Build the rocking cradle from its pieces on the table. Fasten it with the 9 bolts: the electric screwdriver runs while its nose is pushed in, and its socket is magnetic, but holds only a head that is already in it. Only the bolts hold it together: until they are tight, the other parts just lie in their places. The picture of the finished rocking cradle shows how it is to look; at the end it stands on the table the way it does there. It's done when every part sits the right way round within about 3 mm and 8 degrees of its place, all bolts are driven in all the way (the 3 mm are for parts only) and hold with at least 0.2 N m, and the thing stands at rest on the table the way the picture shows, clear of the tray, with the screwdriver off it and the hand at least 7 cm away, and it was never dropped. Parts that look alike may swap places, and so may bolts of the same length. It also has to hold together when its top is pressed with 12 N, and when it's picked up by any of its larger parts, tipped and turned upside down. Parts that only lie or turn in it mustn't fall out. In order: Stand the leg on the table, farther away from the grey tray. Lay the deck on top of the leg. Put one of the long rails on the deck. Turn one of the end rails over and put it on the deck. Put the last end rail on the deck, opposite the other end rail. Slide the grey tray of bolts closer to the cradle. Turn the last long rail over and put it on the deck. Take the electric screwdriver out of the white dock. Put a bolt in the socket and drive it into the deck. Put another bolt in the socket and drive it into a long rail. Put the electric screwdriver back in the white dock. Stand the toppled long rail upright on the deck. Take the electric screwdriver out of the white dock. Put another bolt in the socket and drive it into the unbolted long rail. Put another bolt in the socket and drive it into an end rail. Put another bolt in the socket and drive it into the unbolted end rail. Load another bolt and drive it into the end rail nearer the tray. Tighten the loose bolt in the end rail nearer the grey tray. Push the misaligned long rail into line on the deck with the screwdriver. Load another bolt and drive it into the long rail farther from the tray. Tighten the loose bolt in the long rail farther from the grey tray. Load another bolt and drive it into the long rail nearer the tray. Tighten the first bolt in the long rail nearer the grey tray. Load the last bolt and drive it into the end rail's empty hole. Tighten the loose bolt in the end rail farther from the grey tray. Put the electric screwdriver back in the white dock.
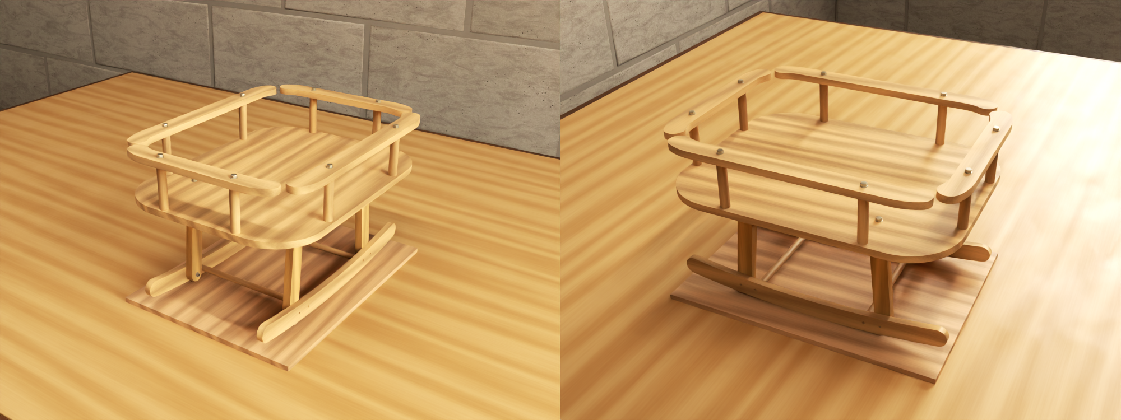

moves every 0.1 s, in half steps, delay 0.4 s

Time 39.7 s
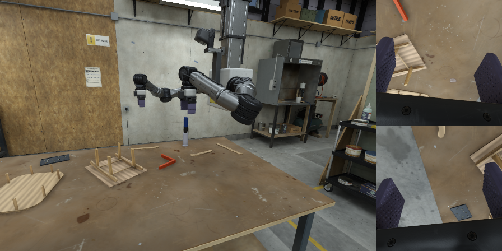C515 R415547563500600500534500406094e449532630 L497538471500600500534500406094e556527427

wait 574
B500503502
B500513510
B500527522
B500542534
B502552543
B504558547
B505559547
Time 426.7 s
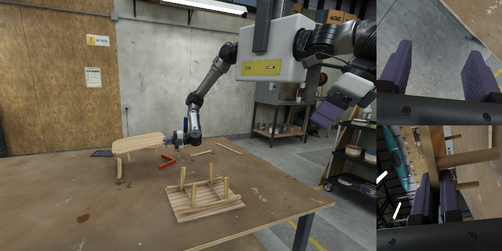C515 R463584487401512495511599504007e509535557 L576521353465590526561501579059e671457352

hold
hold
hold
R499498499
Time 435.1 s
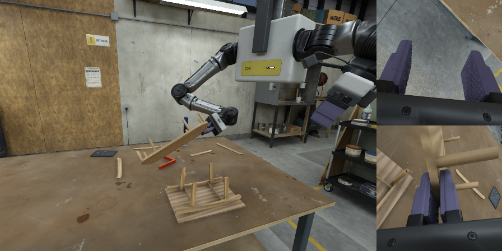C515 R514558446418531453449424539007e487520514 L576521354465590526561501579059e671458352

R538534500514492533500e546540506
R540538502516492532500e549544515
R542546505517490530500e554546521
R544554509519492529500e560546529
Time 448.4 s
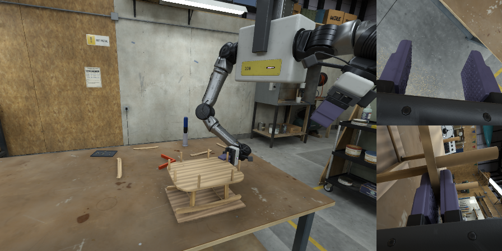C515 R539595450421498438501400501007e525548522 L576521353465590526561501579059e671458352

hold
hold
hold
hold
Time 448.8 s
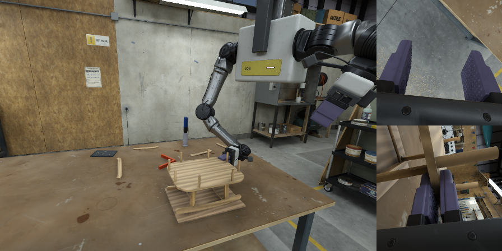C515 R539595451422498438502400501007e525548522 L576521353464590526561501579059e671458352

hold
hold
hold
hold
hold
R500500500
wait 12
R500498500
R500494500500500497500
hold
hold
R500500500
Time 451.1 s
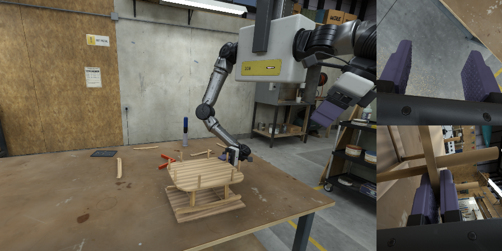C515 R539595450422498438502400501007e525548522 L576521353465590526561501579059e671458352

R500502500
R500502500
hold
R500500500500500500500
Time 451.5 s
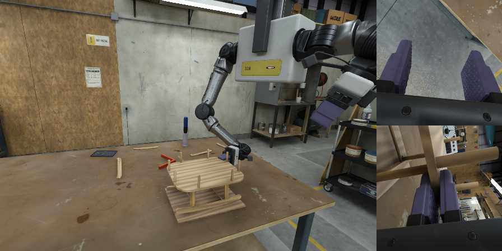C515 R539595451422500438500400500007e524548523 L576521353465590526561501579059e671458352

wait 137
R500500500500500500523
R500502500501500499500
hold
hold
hold
hold
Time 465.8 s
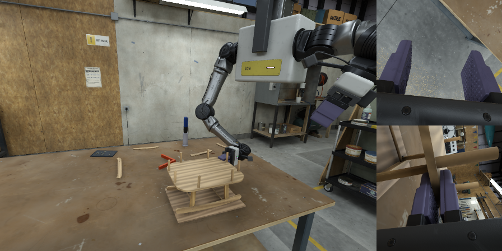C515 R539595451422500438500400500007e524548523 L576521353465590526561501579059e671458352

hold
R505500506
R515500513
R525498521
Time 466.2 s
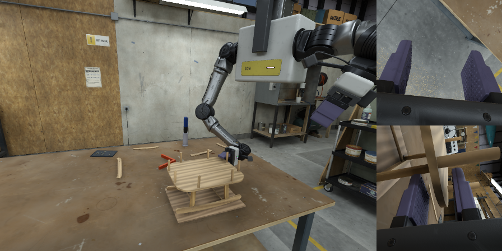C515 R539596451422500438500400500030e524548523 L576521353465590526561501579059e671458352

R533498527e523508528
R533498527
R529500522
R516500512
hold
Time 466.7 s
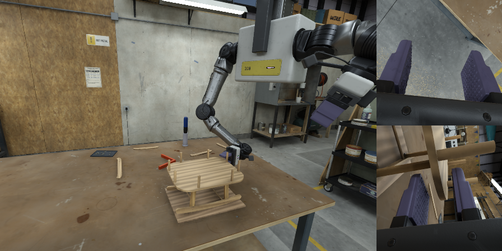C515 R542595453422500438500400499030e525549524 L576521353465590526561501579059e671458352

hold
hold
hold
hold
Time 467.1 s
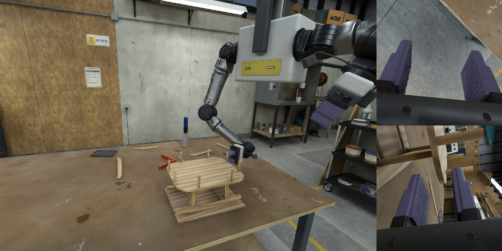C515 R548595458422500438500400500030e529550528 L576521353464590526561501579059e671458352

B499497505
B497489516
B494480529
B490471541
B487464552
B484458562
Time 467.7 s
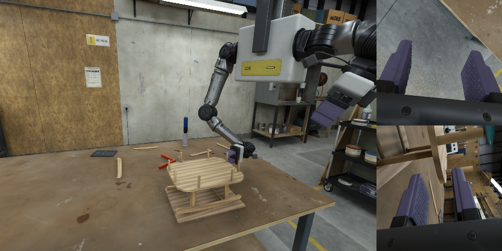C515 R548595458422500437500400500030e529550528 L577521354464590526561501580059e671458353

B479453569
B475451573
B472451576
B469453576
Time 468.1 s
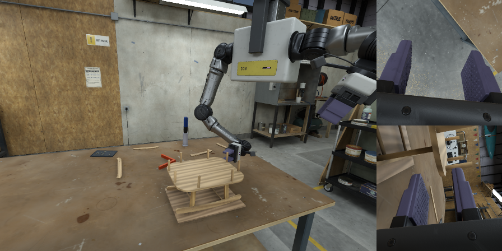C515 R548595463430500429500400500030e521550531 L589521363462590521551501586059e683458373

B467456574
B467461569
R500500500 B469467562
B473473553
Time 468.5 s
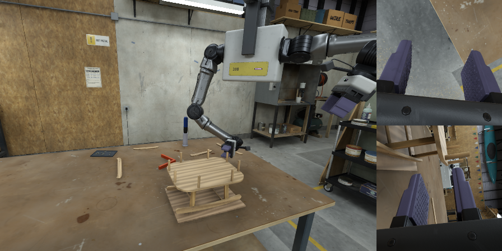C515 R549595474444500417500400499030e508550536 L607521383458590514534501594059e700458416

B478480543
B483487531
B490492518
B496496508
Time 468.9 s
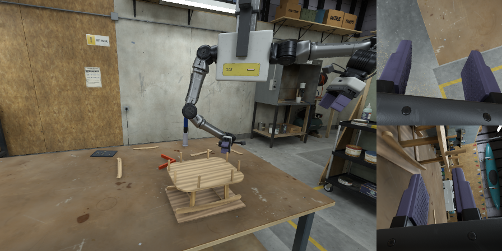C515 R552595490465500406500400499030e500550540 L630521415456590504511501599059e712458463

B495497509
B488492521
B480486535
B473481547
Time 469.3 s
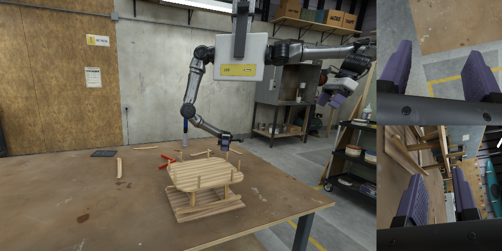C515 R554595496475500403500400499030e497550541 L639521430456590499501501600059e716458486

B466478557
B459477566
B454476572
B451477575
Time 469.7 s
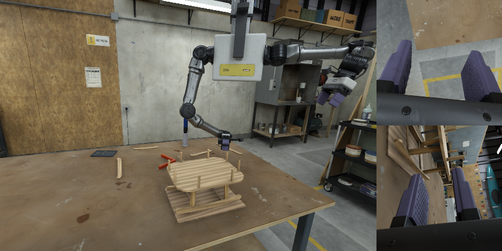C515 R555595499481500402500400500030e496550542 L645521439456590497495501600059e718458499

B449480577
B449483576
B450487572
B454491567
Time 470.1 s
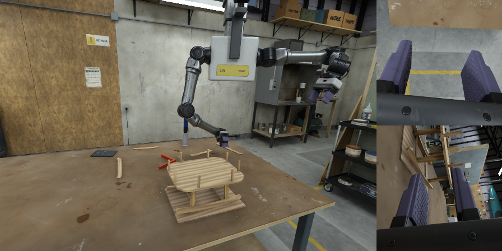C515 R560595515500500400500400500030e493550545 L659521472458590488476501597059e719458545

B459494560
B466496550
B473498539
B482500527
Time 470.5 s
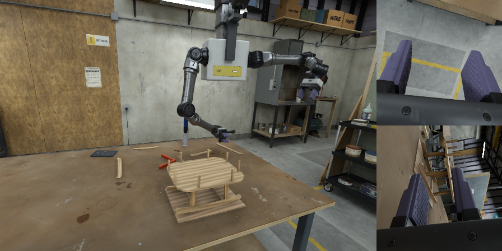C515 R566595537522500402500400500030e494550551 L672521517461590479455501589059e715458602

B491501514
hold
hold
hold
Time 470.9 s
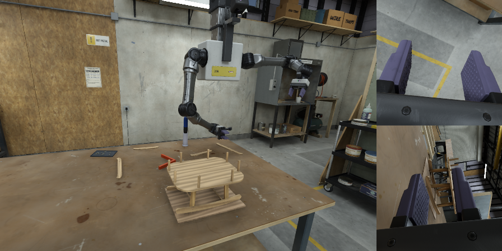C515 R569595553537501407500400500030e497550556 L678521550465590473442501581059e707458640

hold
hold
hold
hold
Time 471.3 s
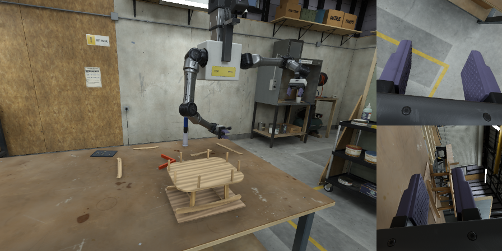C515 R571595555539500408500400500030e498550556 L679521555466590472440501580059e705458646

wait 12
B498500507
B494500519
B490500534
B486501547
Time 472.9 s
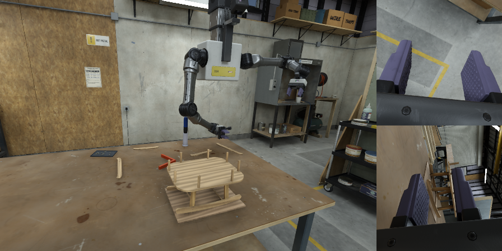C515 R571595555539500408500400500030e498550556 L679521555466590473440501580059e705458646

B482501558
B480502565
B479504571
B478505573
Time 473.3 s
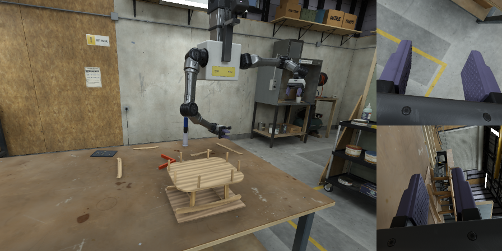C515 R573595558544500410500400500030e500550555 L681521564467590471436501576059e703458656

B478506572
B480507568
B483507561
B487506551
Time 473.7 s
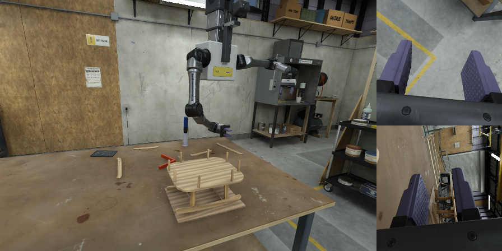C515 R581595571560500420501400500030e510550554 L686521597473590465422501563059e690458691

B490505538
B494504524
hold
hold
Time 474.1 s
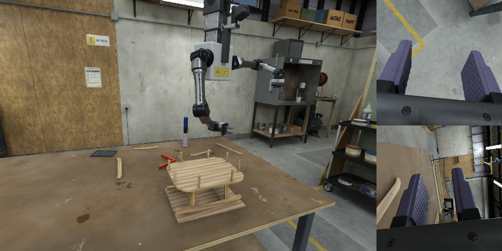C515 R587595585574500433500400500030e522550556 L686521630480590461412501547059e670458727

hold
hold
hold
hold
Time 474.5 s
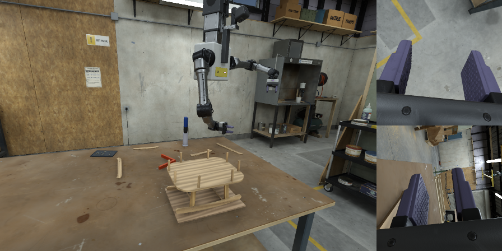C515 R591595593580500441500400500030e527550557 L684521648484590459408501538059e661458739

hold
hold
hold
hold
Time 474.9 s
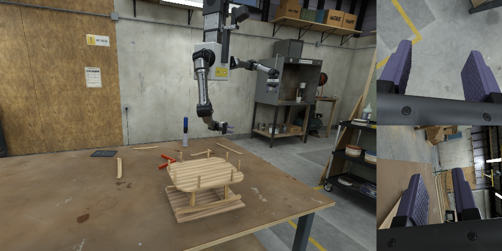C515 R590595593580500440500400500030e527550557 L684521647484590459408501539059e661458739

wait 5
R500500500500500500515
R500496497508500500500
R500488494523502501500
R501486486540504502500
R501490475554506502500
R501496466562510503500
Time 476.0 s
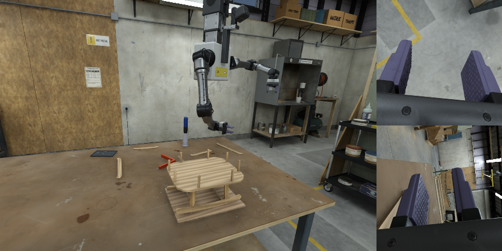C515 R590595593580500440500400500030e527550557 L684521647484590459408501538059e661458739

R502502460564514504500
R500508459562518505500
R502512458562520505500
R502516455561524507500
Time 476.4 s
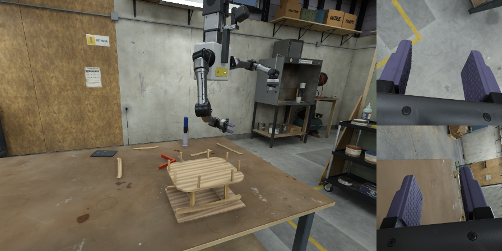C515 R591593590579518441501404473045e523548551 L684521647484590459408501538059e661458739

R502520455559528508500
R500522456558532509500e484480468
R499524457555536512500
R499526455550538513500
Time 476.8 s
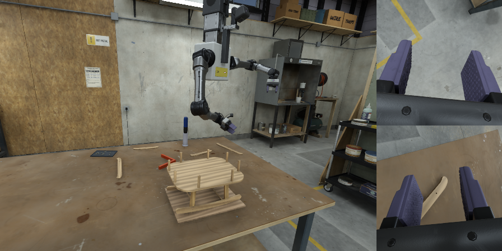C515 R591594581570548447498427432045e516544541 L684521647484590459408501538059e661458739

R498528456549540515500
R498528456547542516500
R500530456545544519500
R500534459542546522500
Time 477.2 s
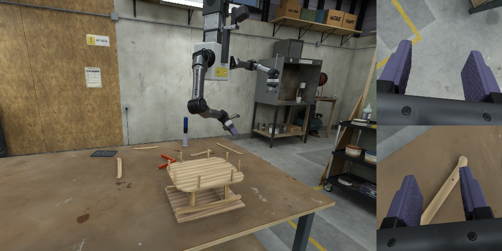C515 R591599571554573458482461410045e512540534 L684521647484590459408501538059e661458739

R497536462539548524500
R496536469536548527500
R495536474533548527500
R495532483524540524500
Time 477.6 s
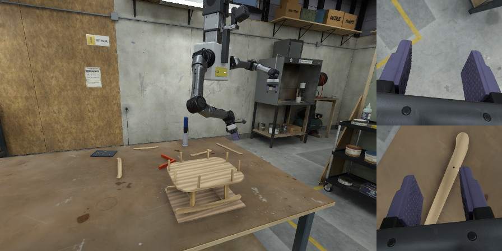C515 R591604563536589472460487409045e511537530 L684521647484590459408501538059e661458739

R496526490516530518500
R499516496509518510500
hold
hold
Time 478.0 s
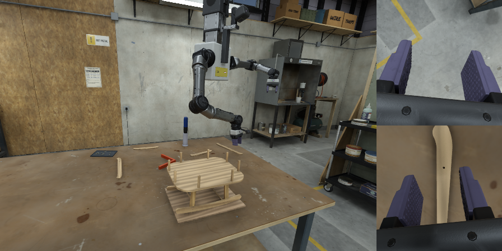C515 R590613554509599492427501431045e515537530 L684521647484590459408501538059e661458739

hold
hold
hold
hold
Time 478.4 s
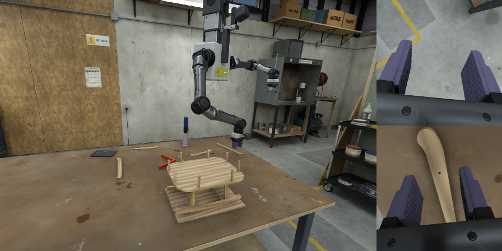C515 R590617553500600500418500443045e518539532 L684521647484590459408501539059e661458739

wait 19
R495508507
R489518515
R485528525
R483534526
R486532523
R489526518500498500500
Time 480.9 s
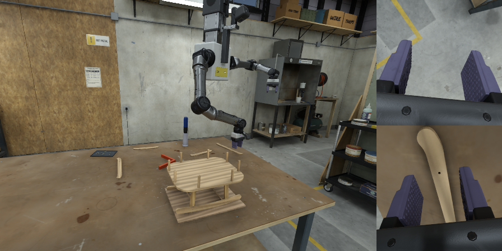C515 R589618553500600499418499443045e518539532 L684521647484590459408501539059e661458739

R494520511
R497516506
R499510501
R500504500
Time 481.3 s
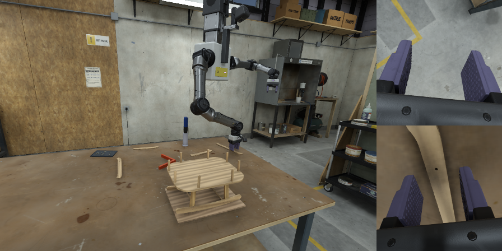C515 R586624558500600500418499443045e517541536 L684521647484590459408501538059e661458739

hold
R500500500500500500472
hold
hold
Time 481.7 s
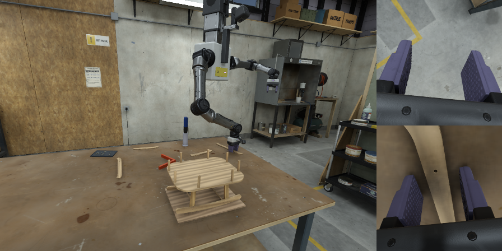C515 R585628560500600500419499442045e517542538 L684521647484590459408501539059e661458739

hold
hold
hold
hold
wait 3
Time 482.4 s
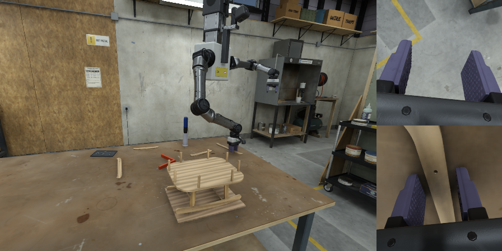C515 R585628560500600500419499442034e517542538 L684521647484590459408501538059e661458739

R500500500500500500495
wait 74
R500496500
R501478499
R499458496500504500500
R493442487500512500500
R484436477500522500500
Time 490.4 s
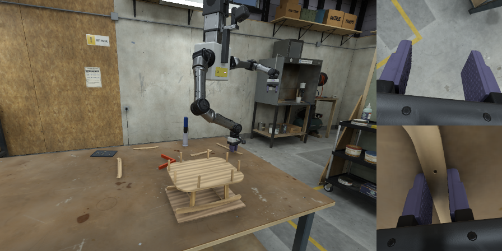C515 R585628560500600499419499442021e517542538 L684521647484590459408501538059e661458739

R466436460500530500500
R453442446501534501500
R445452434501534501500
R443460430500534500500
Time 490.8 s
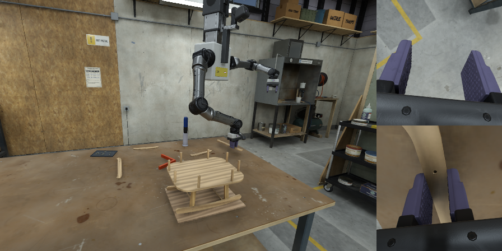C515 R585618558500600499415500447021e514540535 L684521647484590459408501539059e661458739

R443464430500532500500
R445466431500530500500
R446464433500530500500e443454476
R445462434500530500500
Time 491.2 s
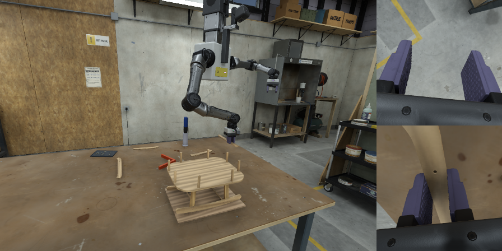C515 R574606546500600500405500469021e502533527 L684521647484590459408501539059e661458739

R443464433500528500500
R441466430500528500500
R438468427501528501500
R436470428501528501500
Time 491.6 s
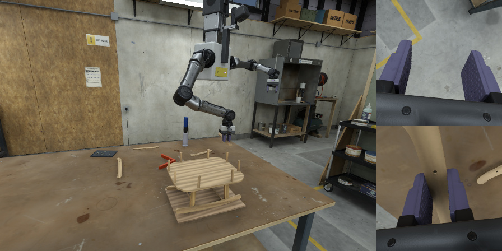C515 R562598531500600500400500492021e489523521 L684521647484590459408501539059e661458739

R436472428499528501500
R439474428499528501500
R439474428500528500500
R439474431500528500500
